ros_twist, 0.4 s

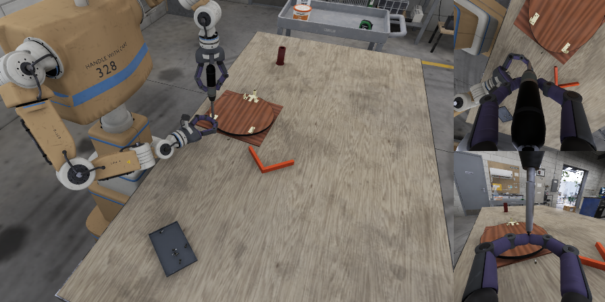R 407 80 125, 44 90 0, 90 -44 0, 0, tips 0 -7 130, 0 5 130. L 403 77 268, 3 -3 -100, 83 55 1, 23, tips 0 20 145, 0 -20 146. Base. Camera 761 -697 824, -25 65 -71, 93 37 1

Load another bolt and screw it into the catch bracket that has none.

right_twist: {linear: {x: -0.007, y: 0.006, z: -0.036}, angular: {x: 0.01, y: 0.00, z: -0.13}}
right_gripper: {position: 0.000}
right_thumb: {thumb_x: 0.000, thumb_y: 0.000, thumb_z: 0.000}
right_index: {index_x: 0.000, index_y: 0.000, index_z: 0.000}
left_twist: {linear: {x: 0.000, y: 0.000, z: 0.000}, angular: {x: 0.00, y: 0.00, z: 0.00}}
left_gripper: {position: 0.008}
left_thumb: {thumb_x: 0.000, thumb_y: 0.000, thumb_z: 0.000}
left_index: {index_x: 0.000, index_y: 0.000, index_z: 0.000}
cmd_vel: {linear: {x: 0.000, y: 0.000}, angular: {z: 0.000}}
